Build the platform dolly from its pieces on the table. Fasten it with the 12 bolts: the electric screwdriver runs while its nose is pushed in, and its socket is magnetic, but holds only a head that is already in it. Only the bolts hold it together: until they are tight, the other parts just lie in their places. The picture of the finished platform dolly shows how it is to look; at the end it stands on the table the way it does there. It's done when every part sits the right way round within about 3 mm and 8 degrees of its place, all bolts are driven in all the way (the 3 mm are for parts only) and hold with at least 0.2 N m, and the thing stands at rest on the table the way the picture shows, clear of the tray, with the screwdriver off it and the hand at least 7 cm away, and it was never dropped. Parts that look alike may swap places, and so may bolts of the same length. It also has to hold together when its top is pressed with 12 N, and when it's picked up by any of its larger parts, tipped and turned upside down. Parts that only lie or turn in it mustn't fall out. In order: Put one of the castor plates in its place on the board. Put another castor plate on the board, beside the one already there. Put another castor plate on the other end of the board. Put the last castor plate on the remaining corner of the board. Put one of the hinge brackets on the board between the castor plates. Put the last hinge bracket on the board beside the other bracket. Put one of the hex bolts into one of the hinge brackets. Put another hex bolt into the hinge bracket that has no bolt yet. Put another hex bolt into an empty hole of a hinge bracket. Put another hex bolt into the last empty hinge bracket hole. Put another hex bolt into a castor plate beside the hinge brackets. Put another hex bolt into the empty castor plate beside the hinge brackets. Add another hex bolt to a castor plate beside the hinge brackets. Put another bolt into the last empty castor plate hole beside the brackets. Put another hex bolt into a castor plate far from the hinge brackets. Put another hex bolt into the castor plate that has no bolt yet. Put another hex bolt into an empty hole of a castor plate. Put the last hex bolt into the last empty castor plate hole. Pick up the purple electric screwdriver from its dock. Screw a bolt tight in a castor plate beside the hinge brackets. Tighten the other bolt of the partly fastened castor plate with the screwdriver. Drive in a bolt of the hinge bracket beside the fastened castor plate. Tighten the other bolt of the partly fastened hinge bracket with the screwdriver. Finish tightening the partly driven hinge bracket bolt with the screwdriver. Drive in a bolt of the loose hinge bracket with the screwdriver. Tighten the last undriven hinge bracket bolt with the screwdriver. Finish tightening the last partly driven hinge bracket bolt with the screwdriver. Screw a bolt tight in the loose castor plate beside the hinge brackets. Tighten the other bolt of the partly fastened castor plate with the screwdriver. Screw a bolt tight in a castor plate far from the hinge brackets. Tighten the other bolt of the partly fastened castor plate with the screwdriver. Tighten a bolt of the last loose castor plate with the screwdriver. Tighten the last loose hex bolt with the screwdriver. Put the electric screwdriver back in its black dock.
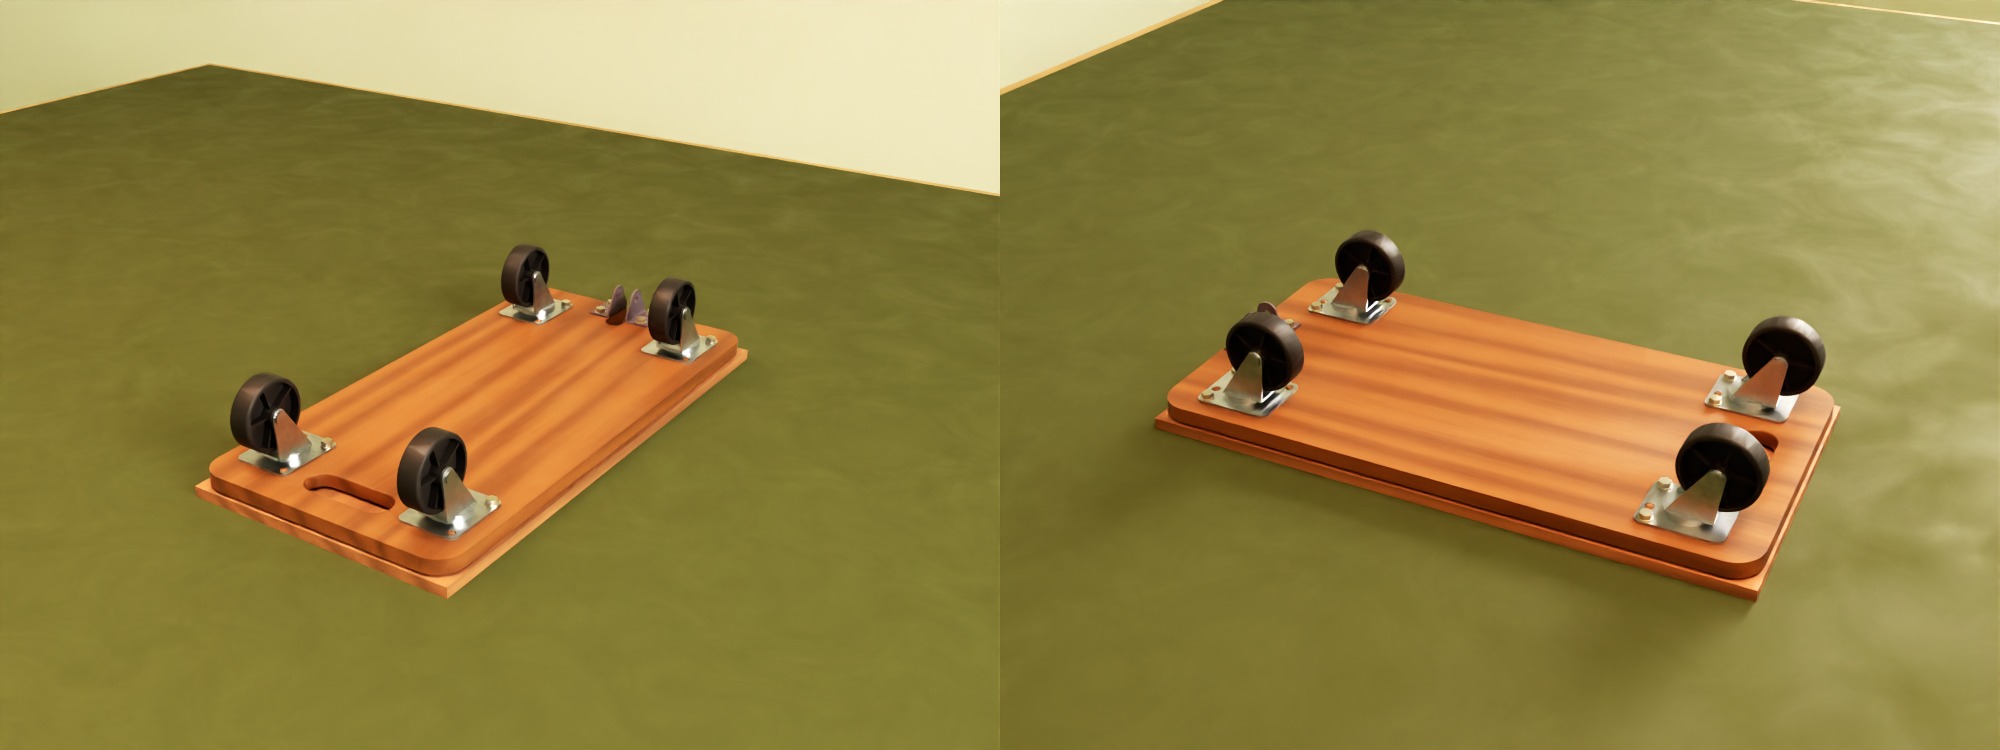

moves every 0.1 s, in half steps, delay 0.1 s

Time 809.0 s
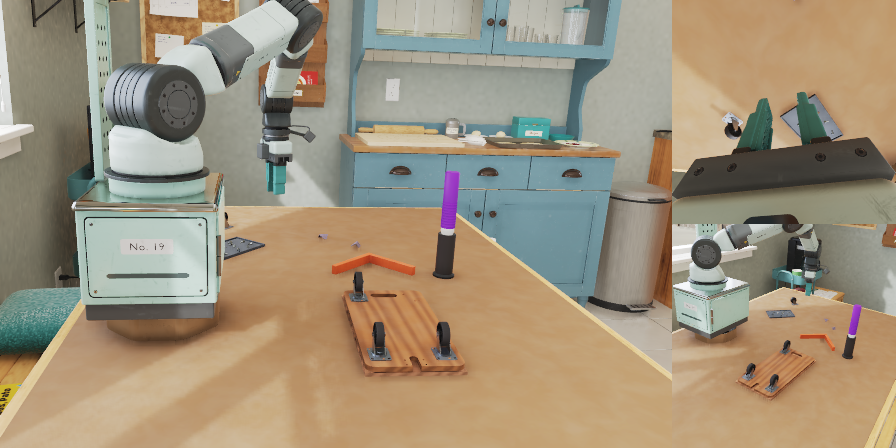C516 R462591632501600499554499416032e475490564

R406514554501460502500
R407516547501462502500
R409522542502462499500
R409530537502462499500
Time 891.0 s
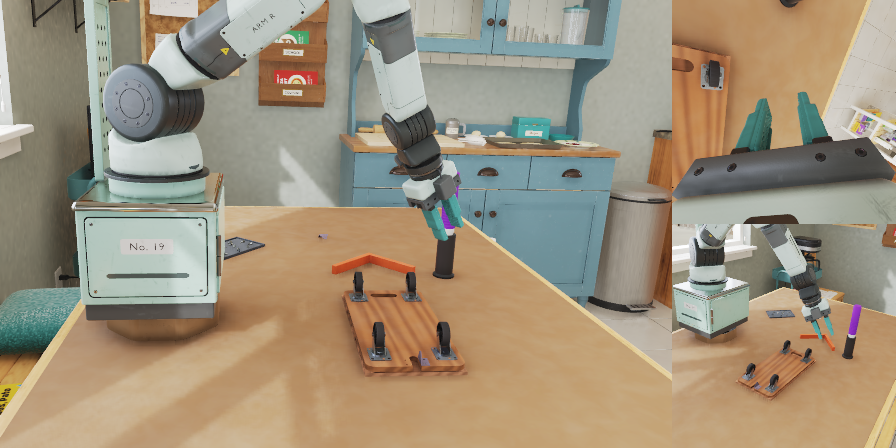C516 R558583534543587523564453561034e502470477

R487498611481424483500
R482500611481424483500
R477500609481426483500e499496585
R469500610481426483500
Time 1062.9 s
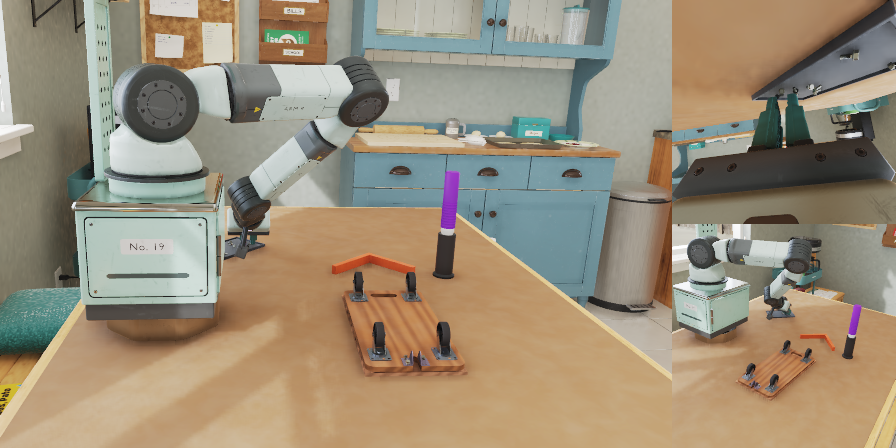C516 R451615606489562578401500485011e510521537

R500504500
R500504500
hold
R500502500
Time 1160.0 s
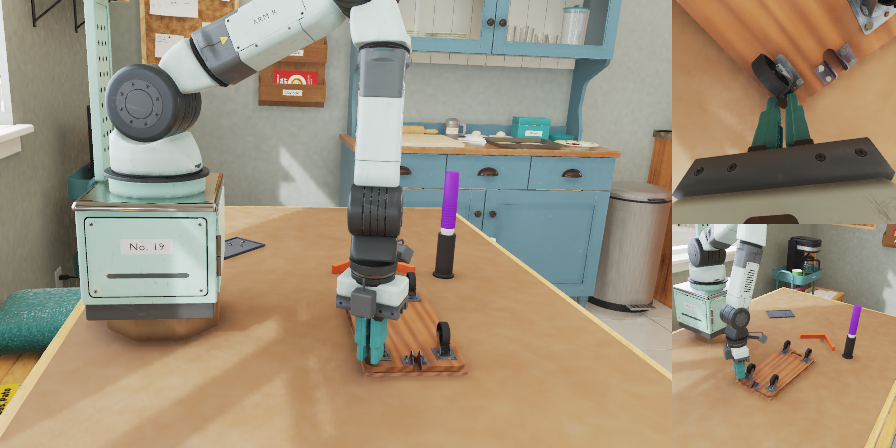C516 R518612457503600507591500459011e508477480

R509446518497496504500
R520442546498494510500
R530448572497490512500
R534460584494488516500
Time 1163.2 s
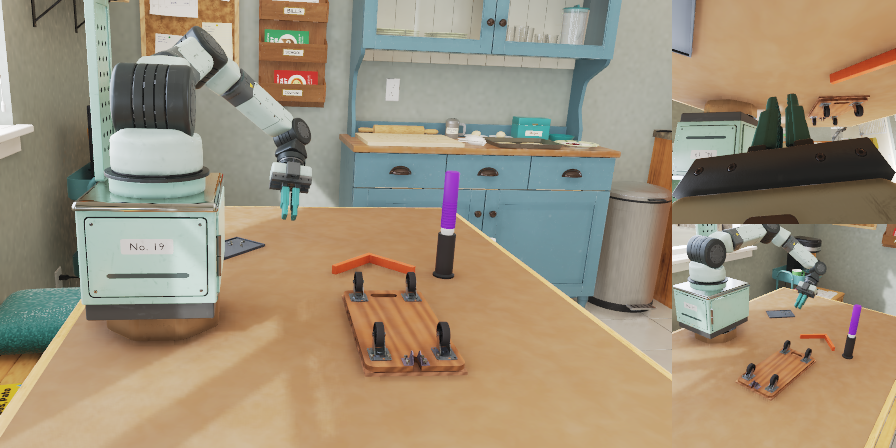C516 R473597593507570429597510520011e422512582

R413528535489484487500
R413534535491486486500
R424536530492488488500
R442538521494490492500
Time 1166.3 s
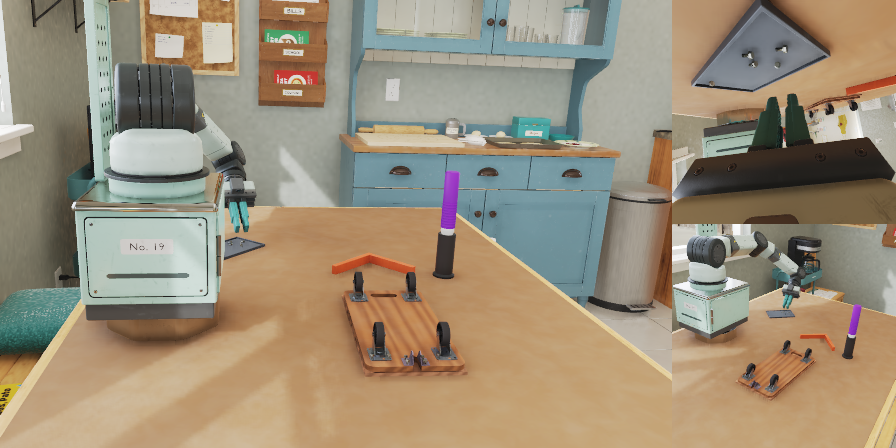C516 R448608602527561426594500534011e410528581

R501524502
R500532504
R500534504
R499526503
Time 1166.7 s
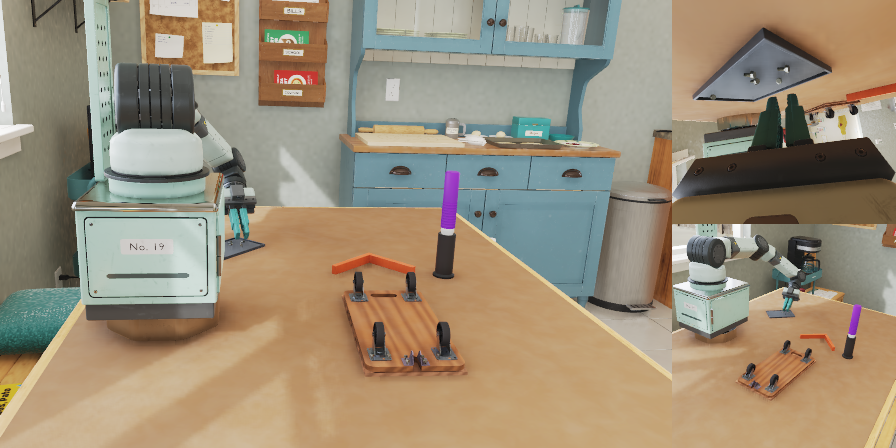C516 R448614603527561426594500534011e412534581

R498516501
R498508501
R500504500
R500504500
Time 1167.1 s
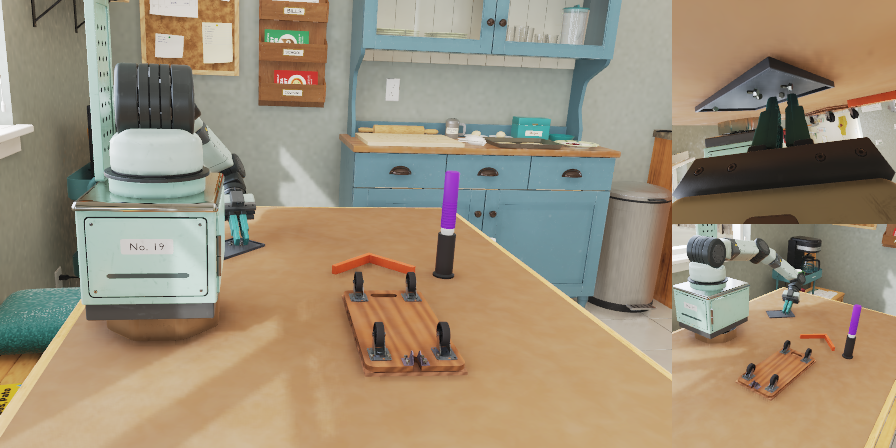C516 R448616603527561426594500534011e413536581

R501504502
hold
hold
R500500500500500500489
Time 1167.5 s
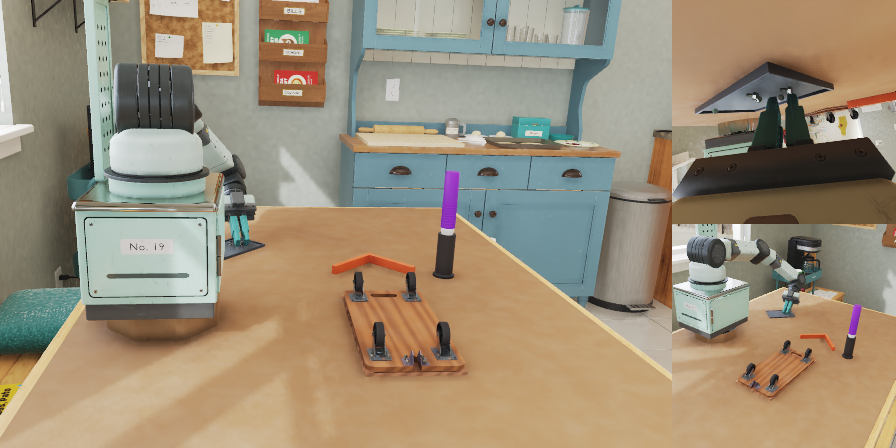C516 R448616603527561426594500534011e413537581

hold
hold
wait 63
R502494499
R504478500503500501500
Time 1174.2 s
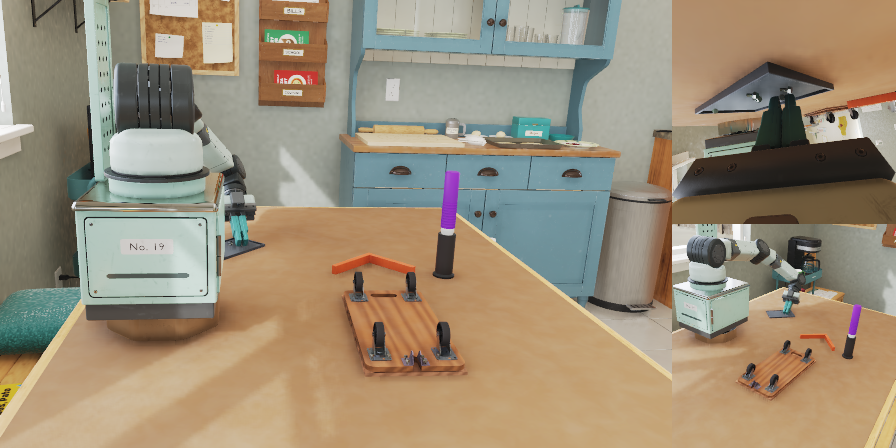C516 R448616603527561426594500534006e413536581

R515462499505500506500e485456501
R539454497511498513500
R565456493518496518500
R583462489523494520500
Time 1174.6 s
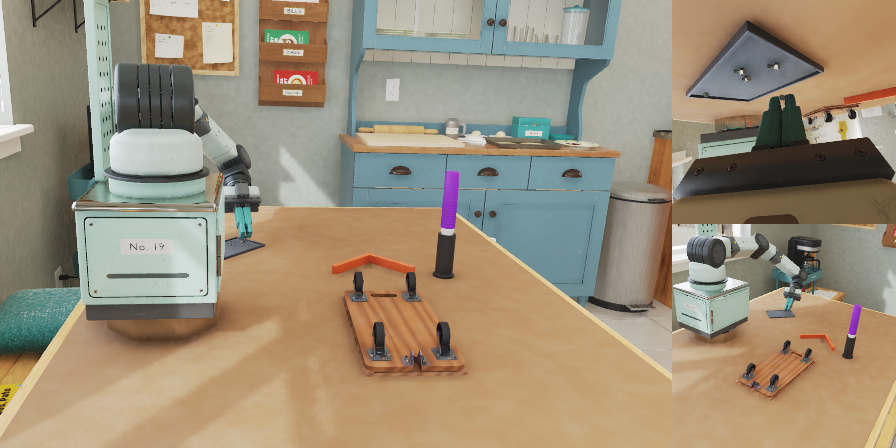C516 R456608603522569431593505536006e413523581

R592472484526494521500
R597482480526492521500
R596488474526490516500
R597490467525488515500
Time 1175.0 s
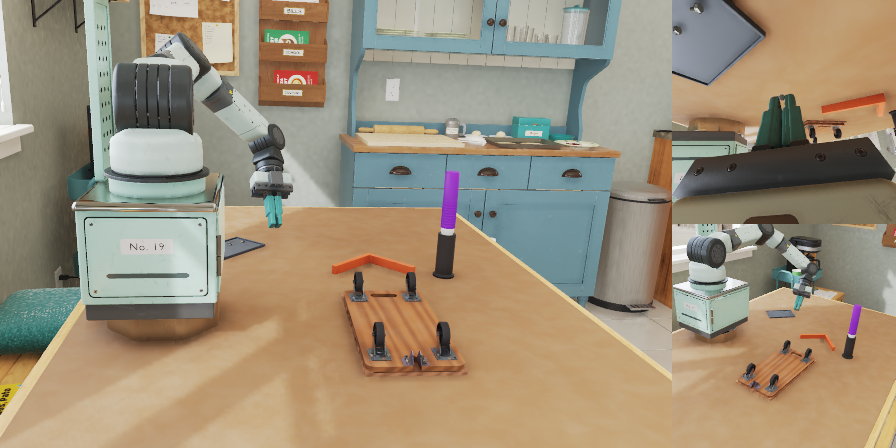C516 R474604599515582444590512541006e423507581

R595490463524488513500
R600490459520490510500
R594490455520488508500
R593490449519488507500
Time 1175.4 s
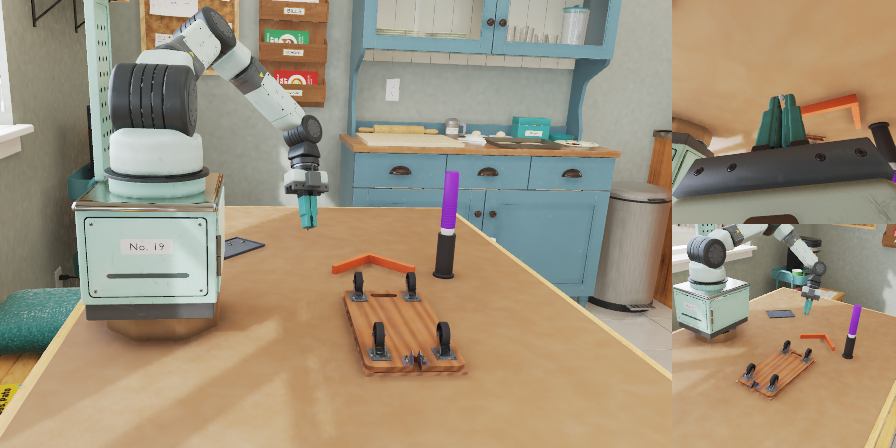C516 R494602591511591460586512550006e438495578

R589488444518488505500
R586490439515488504500
R582492436515486504500
R579492433512486503500
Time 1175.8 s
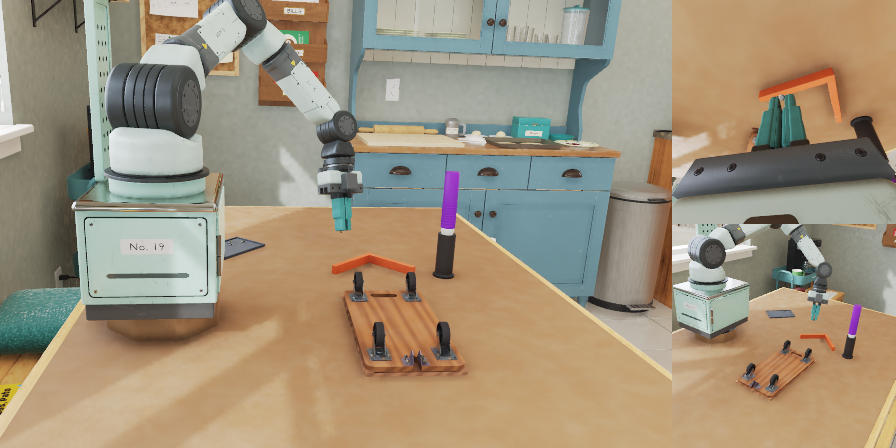C516 R513600579510596472580509559006e455486571

R582492425512488501500
R575496426510488502500
R572498423509488500500
R565496418507488501500
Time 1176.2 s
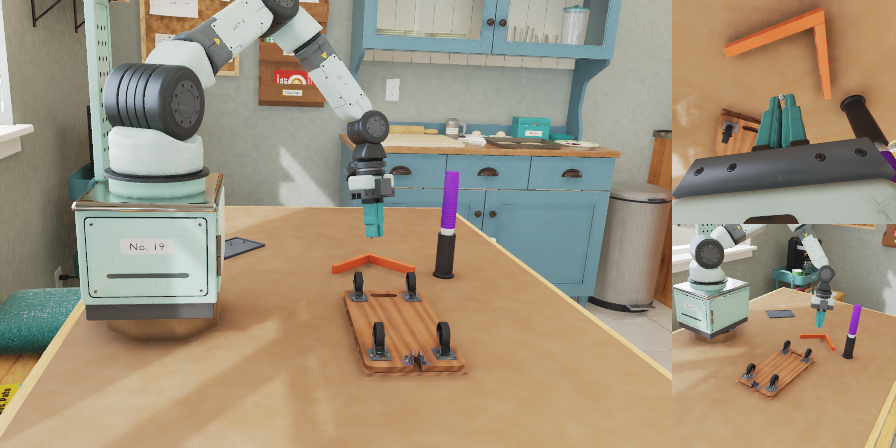C516 R530599563511598482574505567006e472480560

R560496413507488501500
R558498408507488501500
R553498408504488500500
R550500401503486501500
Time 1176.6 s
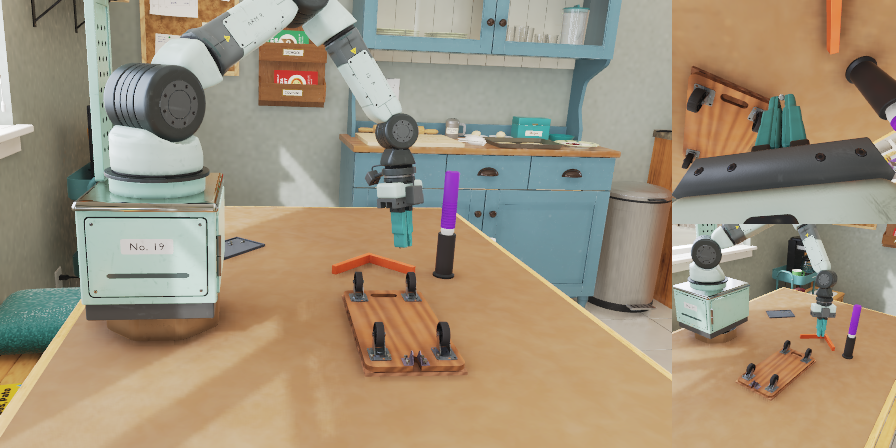C516 R543598544512599488567501574006e487476545

R543502404504486503500
R541500400504488503500
R537500398502488504500
R534502399503488505500
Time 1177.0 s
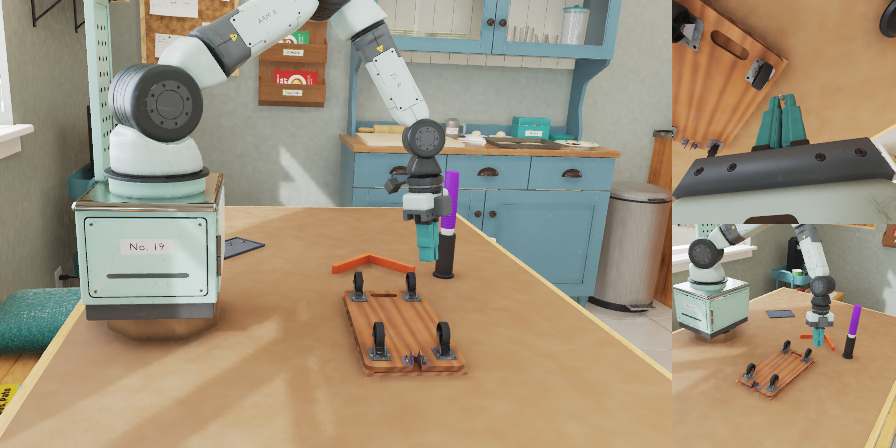C516 R552598524511599491560501580006e498474528

R527504400503488505500
R519506396503490505500
R511508395503490507500
R507510395504488509500
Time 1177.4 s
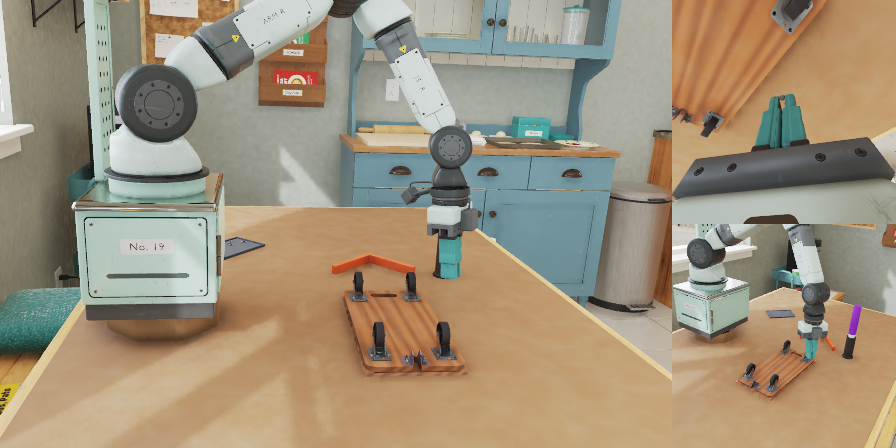C516 R557599502507600494553502585006e506475510

R502512394504488509500
R497514393504488509500
R494518392504488509500e516522419
R491526398507488510500
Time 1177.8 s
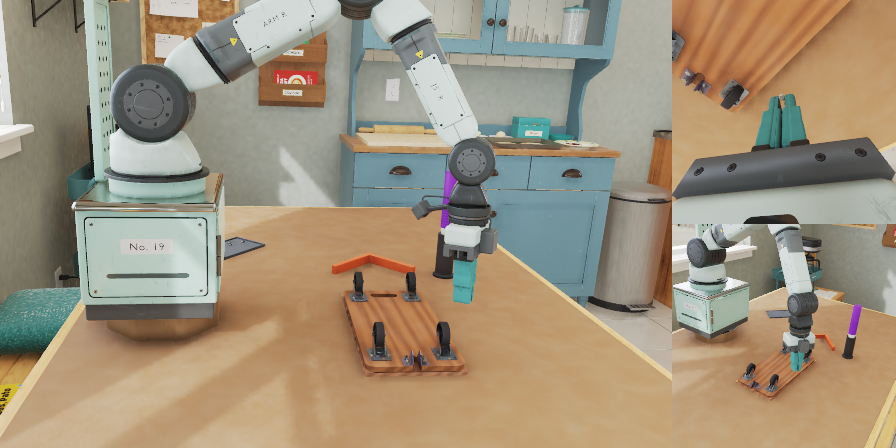C516 R557602479501600497545502589006e510479492

R489530408507490510500
R491532431506492508500
R494526456
R497514479501498502500
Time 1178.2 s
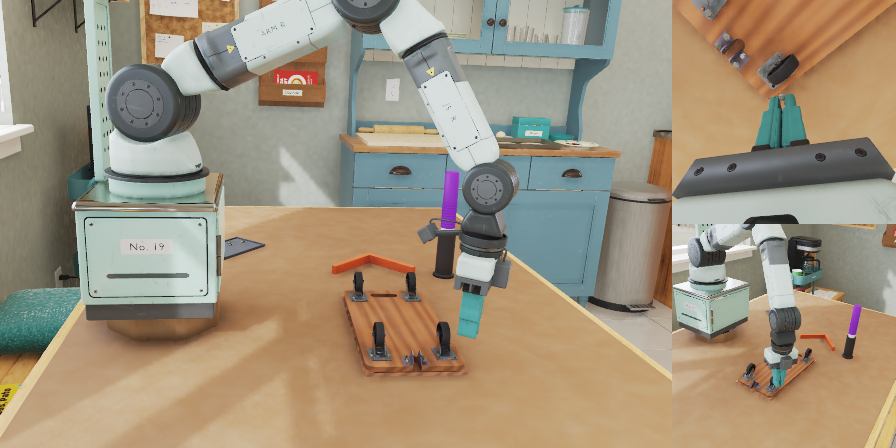C516 R555609461494600502538500592006e513485478

hold
hold
hold
R500500500
hold
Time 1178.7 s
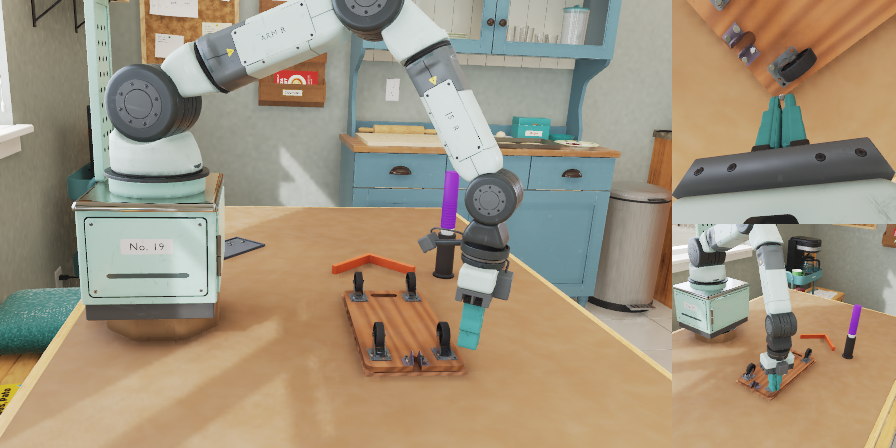C516 R555609460494600502538500593006e513486478

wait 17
R499504503
R496512506
R495518507
R494518505
R495518504
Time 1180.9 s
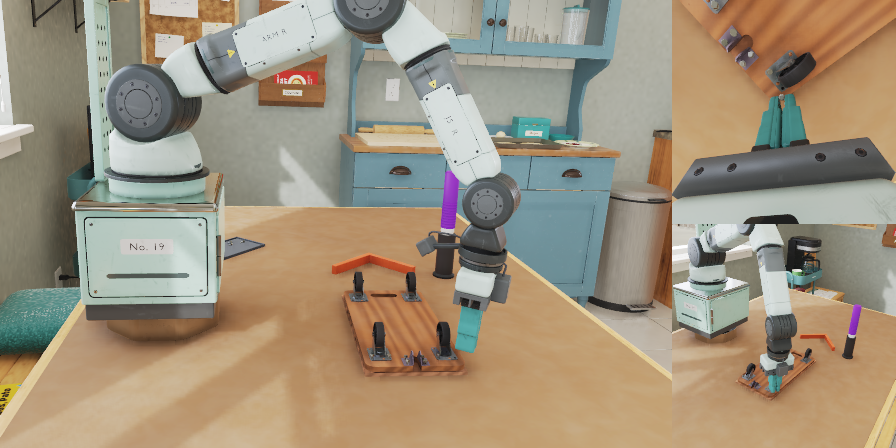C516 R554612461494600502538500593006e513487478

R495514503
R496510502
R500506500
hold
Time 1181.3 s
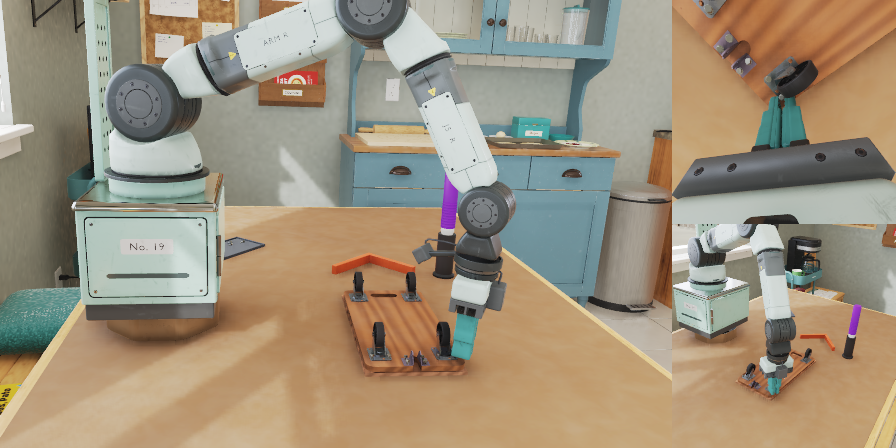C516 R554615462494600502538500593006e514489478

R500502500
hold
hold
hold
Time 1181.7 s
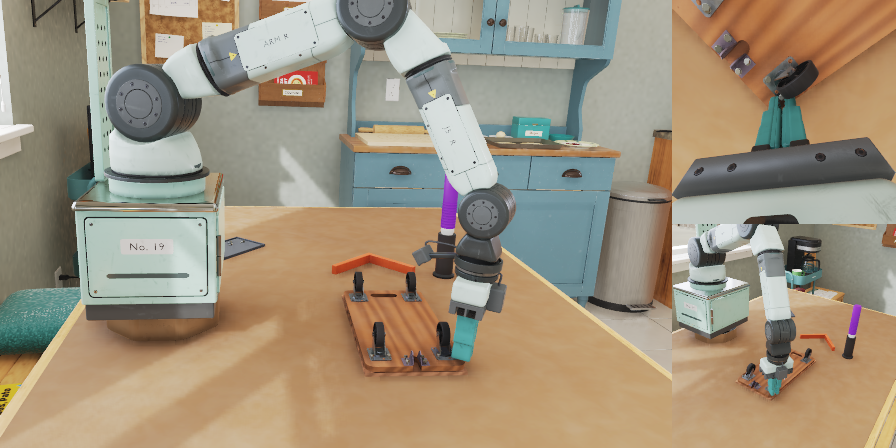C516 R554615462494600502538500593006e514489478

hold
hold
R500502500
hold
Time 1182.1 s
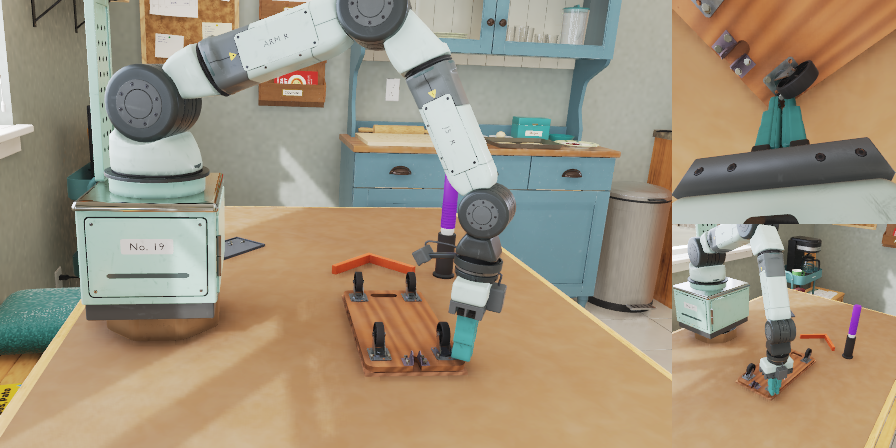C516 R554615462494600502538500593006e514489478

R500504500
hold
hold
hold
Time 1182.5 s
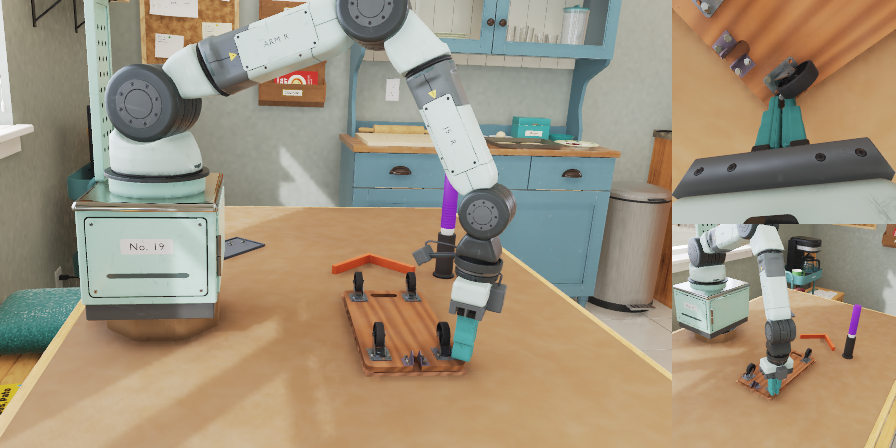C516 R554615462494600502538500593006e514489478

hold
hold
hold
hold
